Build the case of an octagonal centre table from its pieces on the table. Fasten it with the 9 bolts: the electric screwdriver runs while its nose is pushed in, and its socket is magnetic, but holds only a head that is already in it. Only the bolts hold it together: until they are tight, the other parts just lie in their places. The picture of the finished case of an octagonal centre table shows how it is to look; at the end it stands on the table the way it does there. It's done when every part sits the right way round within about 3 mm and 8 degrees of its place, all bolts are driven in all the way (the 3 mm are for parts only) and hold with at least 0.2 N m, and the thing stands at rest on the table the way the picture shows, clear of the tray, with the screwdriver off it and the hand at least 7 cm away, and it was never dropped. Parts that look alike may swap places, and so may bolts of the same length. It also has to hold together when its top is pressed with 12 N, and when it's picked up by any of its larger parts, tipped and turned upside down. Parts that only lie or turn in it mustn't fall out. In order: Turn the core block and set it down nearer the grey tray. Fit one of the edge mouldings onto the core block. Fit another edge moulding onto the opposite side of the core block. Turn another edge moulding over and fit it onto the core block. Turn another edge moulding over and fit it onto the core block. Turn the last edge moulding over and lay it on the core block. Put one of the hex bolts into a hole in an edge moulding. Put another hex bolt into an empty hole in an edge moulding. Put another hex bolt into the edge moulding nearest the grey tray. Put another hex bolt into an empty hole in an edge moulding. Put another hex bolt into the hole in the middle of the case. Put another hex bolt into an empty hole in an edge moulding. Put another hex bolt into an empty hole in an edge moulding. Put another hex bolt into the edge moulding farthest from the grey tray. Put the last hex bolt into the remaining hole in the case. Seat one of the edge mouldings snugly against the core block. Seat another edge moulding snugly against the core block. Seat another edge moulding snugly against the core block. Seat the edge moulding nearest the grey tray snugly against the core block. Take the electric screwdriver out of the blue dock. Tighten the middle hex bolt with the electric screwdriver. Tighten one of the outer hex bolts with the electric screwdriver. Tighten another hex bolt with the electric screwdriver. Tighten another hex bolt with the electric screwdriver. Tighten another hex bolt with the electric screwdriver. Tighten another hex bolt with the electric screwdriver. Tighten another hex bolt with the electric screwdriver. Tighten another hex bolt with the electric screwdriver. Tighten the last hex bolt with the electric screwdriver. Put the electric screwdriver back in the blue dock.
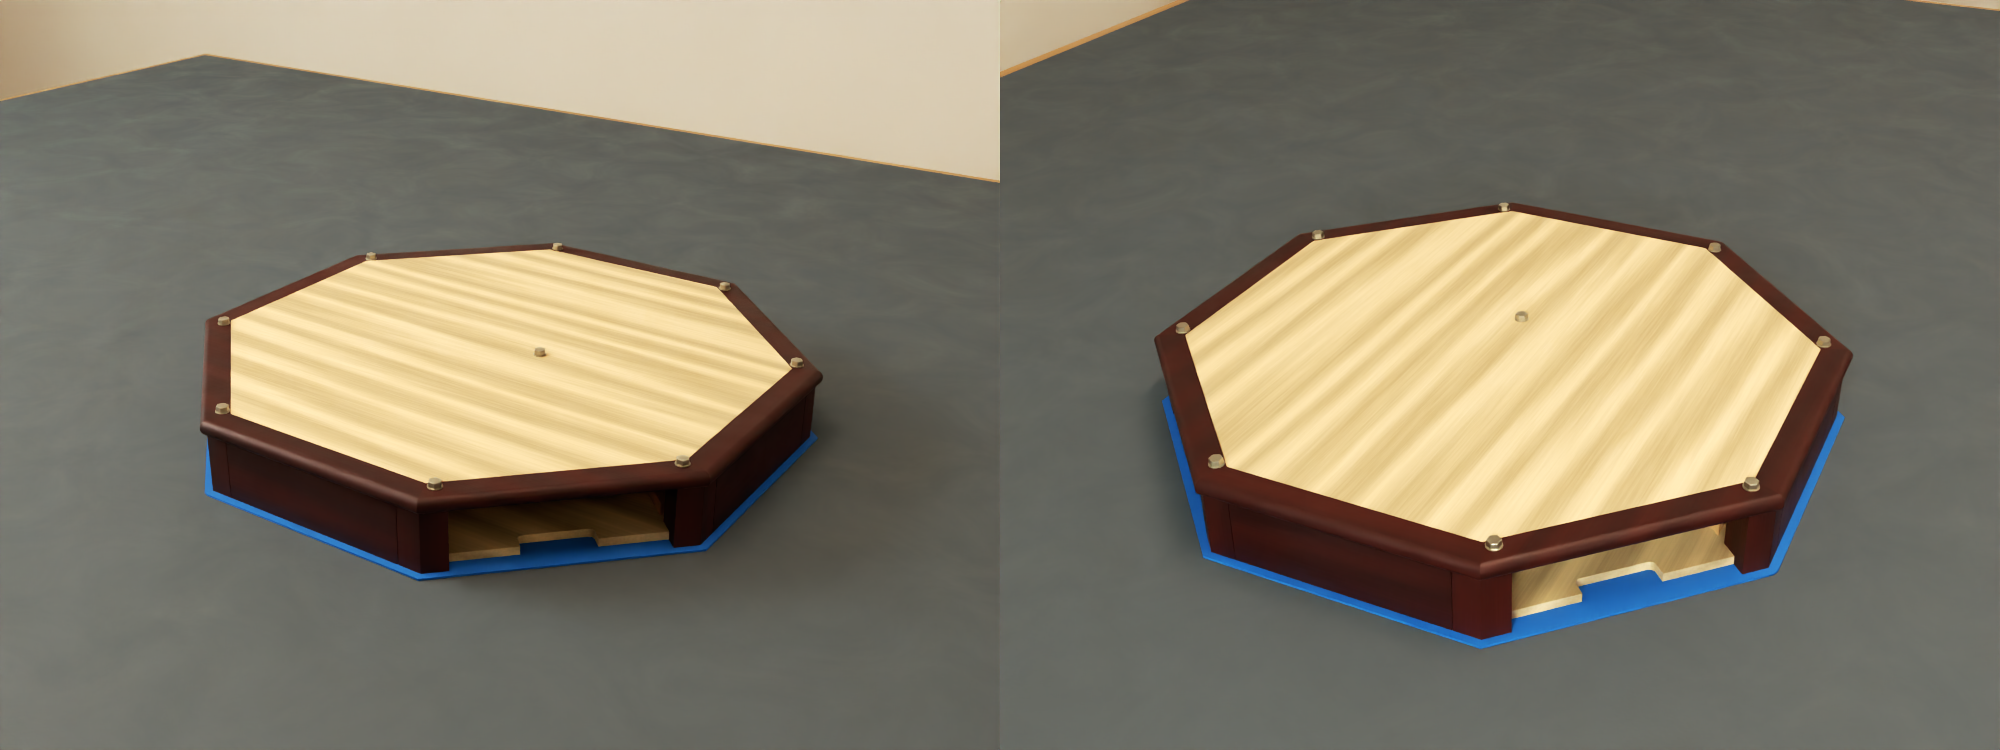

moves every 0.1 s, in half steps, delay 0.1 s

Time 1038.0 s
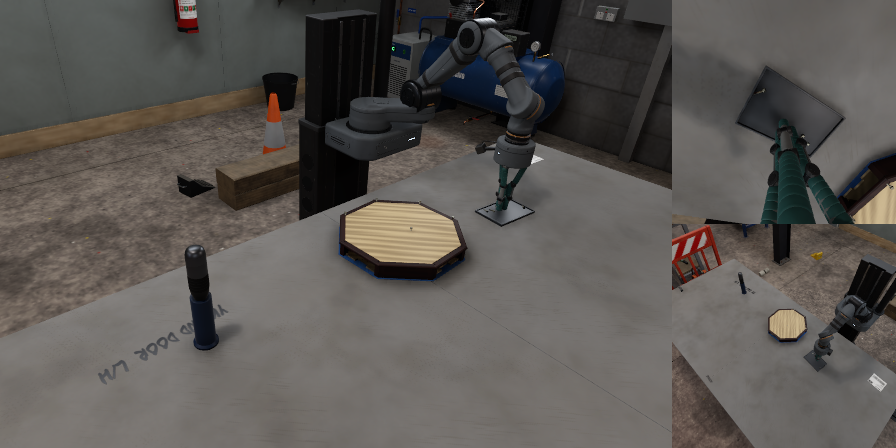C531 R627676569499600500534500406005e600569610

R498484500500514500500
R496486502500544500500
R496494504500572500500
R496498506500584500500
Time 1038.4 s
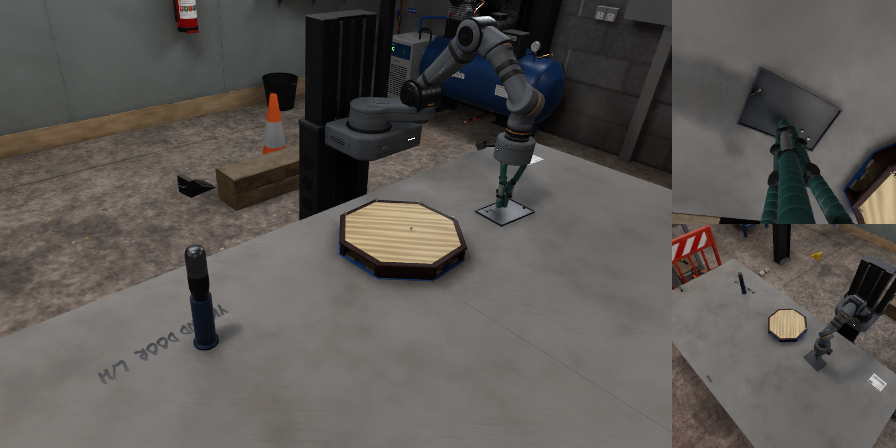C531 R626674570499600500519500402005e599568611

R496500506500582500500
R496504504500558500500
R498510502500532500500
R498510502500514500500
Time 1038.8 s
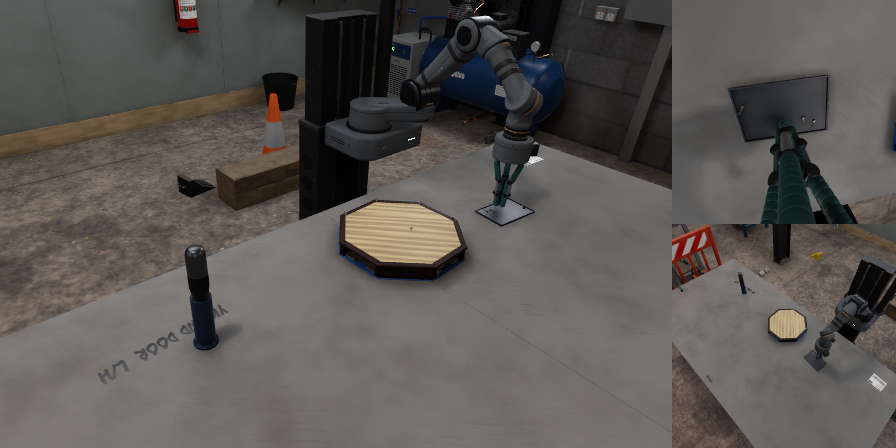C531 R625674571499600500464500407005e599568613

R498508502
R498506502
R500506500500500500514
hold
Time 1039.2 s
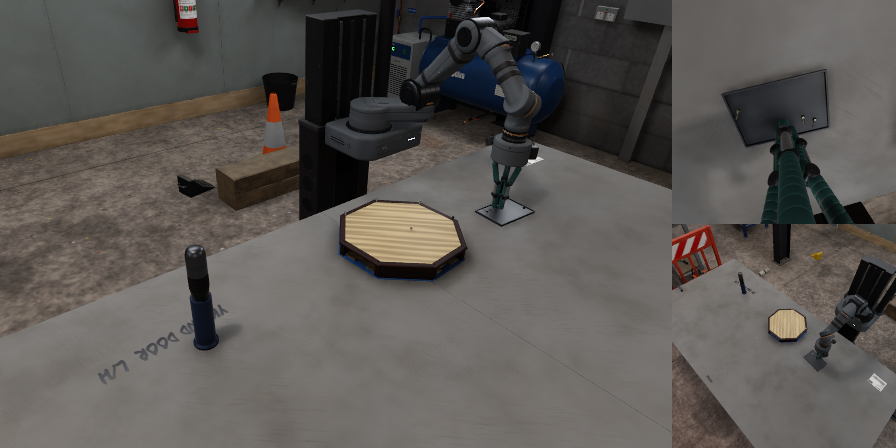C531 R625676571499600500458500409005e599569612

R500502500
R500504500500500500493
hold
R500504502
